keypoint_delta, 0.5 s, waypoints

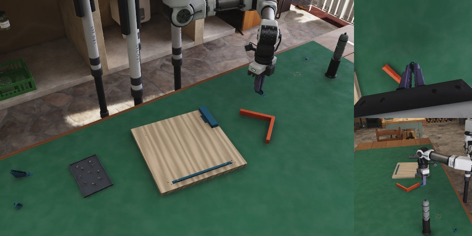R 318 822 1091, 1 100 0, 72 -1 70, 8. Base. Camera 896, 0 67 74, 100 0 0

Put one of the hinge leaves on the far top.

R311497432499500507500500491 B500500500
